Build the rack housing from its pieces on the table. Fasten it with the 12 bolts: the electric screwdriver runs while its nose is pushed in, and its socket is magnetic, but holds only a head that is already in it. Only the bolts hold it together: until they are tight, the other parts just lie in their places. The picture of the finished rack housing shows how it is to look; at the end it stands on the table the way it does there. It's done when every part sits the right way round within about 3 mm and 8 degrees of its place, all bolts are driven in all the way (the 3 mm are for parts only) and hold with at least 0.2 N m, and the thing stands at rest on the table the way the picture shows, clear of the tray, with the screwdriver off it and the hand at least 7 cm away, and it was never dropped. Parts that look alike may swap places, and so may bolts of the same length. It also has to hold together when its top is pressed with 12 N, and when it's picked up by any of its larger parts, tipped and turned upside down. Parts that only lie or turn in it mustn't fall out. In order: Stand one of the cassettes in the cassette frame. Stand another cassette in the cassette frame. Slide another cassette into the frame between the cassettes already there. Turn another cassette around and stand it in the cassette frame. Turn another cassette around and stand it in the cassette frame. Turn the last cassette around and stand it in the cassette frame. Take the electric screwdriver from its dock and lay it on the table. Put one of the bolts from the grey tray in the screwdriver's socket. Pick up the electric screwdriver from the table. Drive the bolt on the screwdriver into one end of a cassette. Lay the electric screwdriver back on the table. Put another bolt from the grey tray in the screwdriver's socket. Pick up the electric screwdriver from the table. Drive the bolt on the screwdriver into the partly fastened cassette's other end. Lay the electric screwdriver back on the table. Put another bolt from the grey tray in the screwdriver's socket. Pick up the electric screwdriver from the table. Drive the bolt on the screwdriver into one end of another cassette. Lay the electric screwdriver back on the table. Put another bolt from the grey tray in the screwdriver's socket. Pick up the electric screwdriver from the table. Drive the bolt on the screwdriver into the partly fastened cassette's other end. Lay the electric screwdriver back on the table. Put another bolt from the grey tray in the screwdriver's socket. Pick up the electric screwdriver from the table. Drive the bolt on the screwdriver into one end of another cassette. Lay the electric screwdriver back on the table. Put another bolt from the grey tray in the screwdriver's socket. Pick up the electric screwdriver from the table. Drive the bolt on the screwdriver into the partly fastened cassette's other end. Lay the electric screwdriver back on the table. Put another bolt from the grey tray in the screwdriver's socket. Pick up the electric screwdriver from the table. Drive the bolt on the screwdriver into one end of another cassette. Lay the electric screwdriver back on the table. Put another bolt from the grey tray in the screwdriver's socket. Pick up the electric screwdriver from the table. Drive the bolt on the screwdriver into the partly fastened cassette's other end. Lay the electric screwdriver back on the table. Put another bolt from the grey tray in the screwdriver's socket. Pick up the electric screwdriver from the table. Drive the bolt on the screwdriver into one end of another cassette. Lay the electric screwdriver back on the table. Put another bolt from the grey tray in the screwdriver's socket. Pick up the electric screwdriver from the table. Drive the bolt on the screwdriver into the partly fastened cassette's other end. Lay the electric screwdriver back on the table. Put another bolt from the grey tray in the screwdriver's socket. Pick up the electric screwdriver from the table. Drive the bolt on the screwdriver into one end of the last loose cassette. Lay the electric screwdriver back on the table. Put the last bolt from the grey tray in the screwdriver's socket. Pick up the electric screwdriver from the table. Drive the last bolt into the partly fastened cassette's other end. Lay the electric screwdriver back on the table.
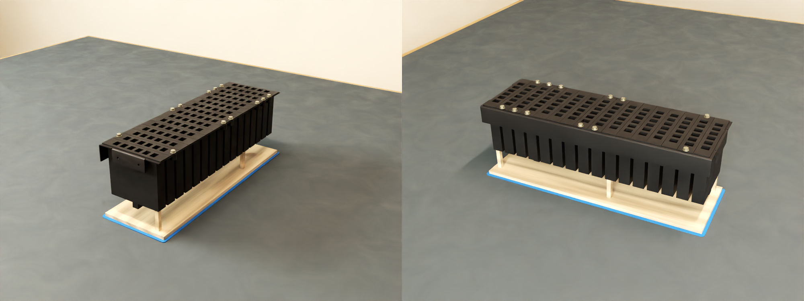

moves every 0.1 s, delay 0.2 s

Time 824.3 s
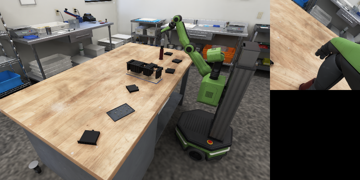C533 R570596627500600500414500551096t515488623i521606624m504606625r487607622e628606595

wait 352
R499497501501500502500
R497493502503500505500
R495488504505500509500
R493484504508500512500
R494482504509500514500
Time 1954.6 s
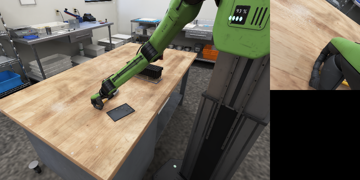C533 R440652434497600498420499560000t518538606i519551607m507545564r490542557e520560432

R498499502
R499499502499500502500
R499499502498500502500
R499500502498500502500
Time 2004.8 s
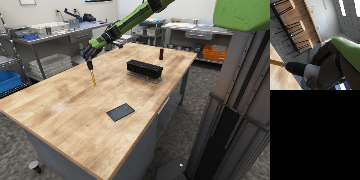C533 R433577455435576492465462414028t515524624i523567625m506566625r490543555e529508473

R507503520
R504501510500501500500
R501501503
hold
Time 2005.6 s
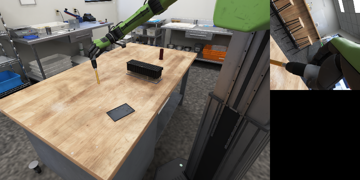C533 R436579466436576494462461416028t515524624i523567625m506566625r490543555e530510472

hold
hold
R501499500
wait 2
R500499499
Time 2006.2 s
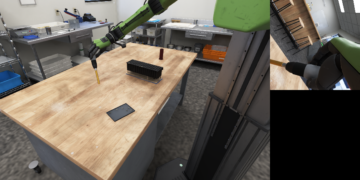C533 R436579466436576494462461416028t515524624i523567625m506566625r490543555e530510472

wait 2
R500500500
R500506500
R500515500e500517500
R500522500e500524500
R499524500e500525500
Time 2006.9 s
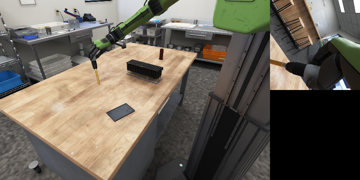C533 R436581466436576494462461416028t515524624i523567625m506566625r490543555e530511472

R500522500e500523500
R500515499
R500507500
hold
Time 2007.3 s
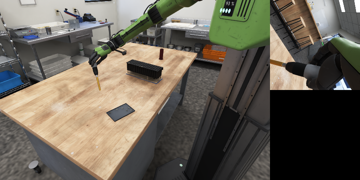C533 R436591466436576494462461416028t515524624i523567625m506566625r490543555e530521472

R501499499
hold
hold
hold
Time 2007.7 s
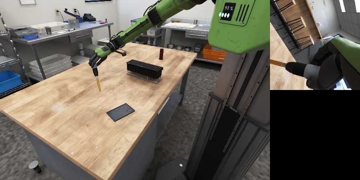C533 R436592466436576493462461416028t515524624i523567625m506566625r490543555e530523472

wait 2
R501499500500501500500
R502504501498504498500
R504509501495507494500
R506515502491511491500
R507518503489514489500
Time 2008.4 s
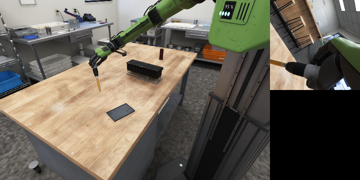C533 R436593467437577494459461417028t515524624i523567625m506566625r490543555e530523472

R508521503488516488500
R509521503488516488500
R511521503488516489500
R511521502488517489500
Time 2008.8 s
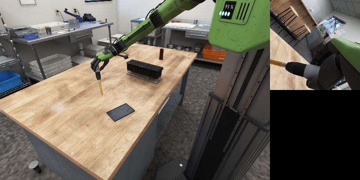C533 R440601468448585493438457434028t515524624i523567625m506566625r490543555e533527471

R511521501488517490500
R511520501488517490500
R512519501487517490500m500491497
R512519501487517491500
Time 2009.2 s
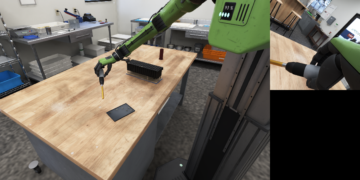C533 R445611468460591488418459460028t515524624i523567625m506566625r490543555e536532470

R512518502488518491500
R512517502488518491500
R512517502488518492500
R513517502488518492500
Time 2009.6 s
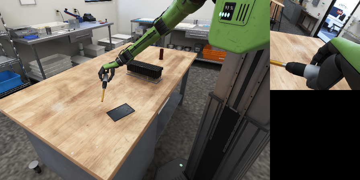C533 R450620469469593480406467490028t515524624i523567625m506566626r490543555e540536468

R513517502488519492500
R513517501489519493500
R512515500490517494500
R511513500491514495500
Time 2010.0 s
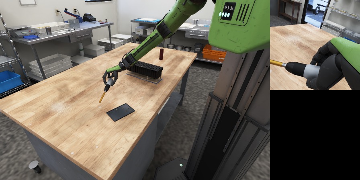C533 R456627469473592471405479522028t515524624i523567625m506566626r490543555e543540467

R508512501494511497500
R505512501496508499500
R502511499498504500500
R501511499500502501500
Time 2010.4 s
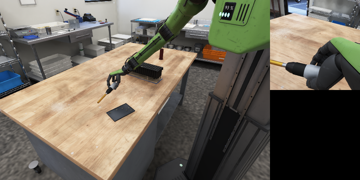C533 R460634469473590465411490545028t515524624i523567625m506566626r490543555e546543464

R500511499501501501500t503522494
R500511500501501502500m500491496
R500511500
R500511500501501502500
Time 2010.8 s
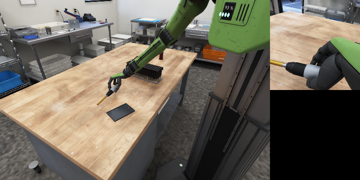C533 R461639469470589465413490549028t515524624i523567625m506566626r490543555e546548460

R500510499
R500508500501501501500
R500506500
R500503500500500501500
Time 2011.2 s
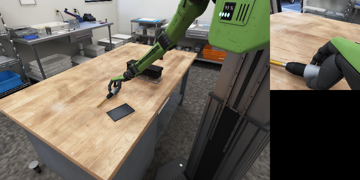C533 R461644469468589466414488550028t515524624i523567625m507566625r490543555e544553455

hold
R500500500
hold
hold
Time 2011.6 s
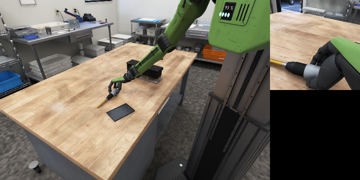C533 R461646469467588467414487550028t515524624i523567625m507566625r490543555e542555453

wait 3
R500500500t502517496i499491498m499493497
Rt501507499i500497499m500497499
R500499500t500499500i500501500m500501500
Rt500498500i500502500m500502500
Rt500497500i500503500m500503500
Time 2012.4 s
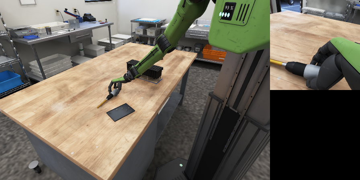C533 R461646469467588467414487550029t515523625i524567625m506566625r490543555e542555453

Rt500497500i500503500m500503500
hold
Rt500499500m500502500
Rt500498500i500503500m500504500r500499502
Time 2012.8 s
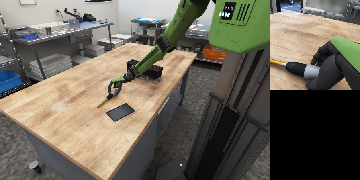C533 R460646469467588467414487550035t515520625i524571625m507570626r490543555e542555453

R500499500i500503500m500504500r500499505
R500498500t500499500i500503500r500498508
R500497500t500497500i500504500m500505500r500498507
R500497500t500499500i500503500m500503500r500499505
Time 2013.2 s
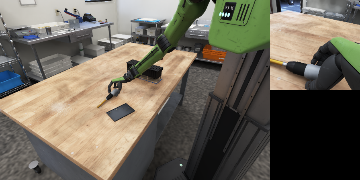C533 R460646469467588467414487550041t515518625i524574625m507574626r490542557e542555453

R500494500500499500500t500496500i500505500m500505500
R500491500500499499500r500500502
R501485500499499498500
R500481499499499498500
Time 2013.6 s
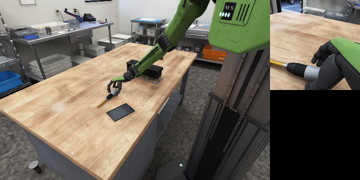C533 R460644469467588466414487549047t515516625i524578625m507578626r490540565e543554454

R499478499499499497500
R499478499499500497500
R500485499499500498500
hold
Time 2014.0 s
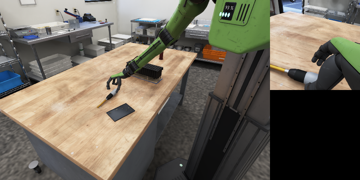C533 R460637469471589465413491548052t515513625i524580625m507581626r490540566e546546462

hold
hold
hold
hold
hold
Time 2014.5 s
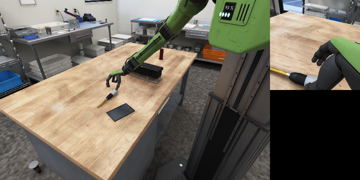C533 R460633469473589464413493548052t515513625i524580625m507581626r490540566e546542465

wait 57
Rt500498500i499503501m499496498
Rt500490501i497511502m498482490
Rt500482500i495516500m499468472
Rt500479498i494518498m500469456
Rt500484498i494514497m502483462
hold
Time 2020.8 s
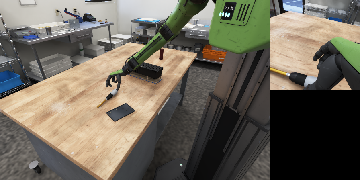C533 R460633469473589464413493548057t515504626i521591627m504560613r490540566e546542465

Rm500500493
hold
Rm500500499
hold
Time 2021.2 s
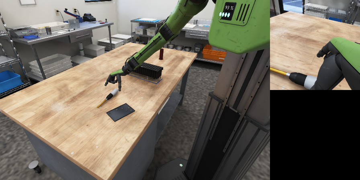C533 R460633469473589464413493548071t515488623i515604624m506544575r490540566e546542465

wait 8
R501500500500499500500t500508502i500497501
R510498503501495499500t500516501i500488501
R521497506503489498500t500517497i500488501
R533497510505482498500t500512494i500489497
R543499512506478497500t501511487i500489488
